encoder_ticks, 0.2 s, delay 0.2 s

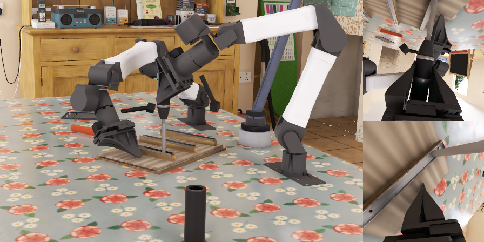R joints 34 62 42 65 53 28, 412 82 27, -20 58 -79, -11 79 61, 0. L joints 25 -20 123 24 67 -16, 351 107 180, 50 -66 -56, 79 61 0, 34. Camera 938 1542 473, -40 -89 -22, -92 40 2
2437,2752,2523,2788,2656,2363,0,2328,1824,3445,2324,2812,1861,34

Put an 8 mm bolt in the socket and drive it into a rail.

2437,2752,2523,2788,2656,2363,0,2328,1824,3445,2324,2812,1861,24
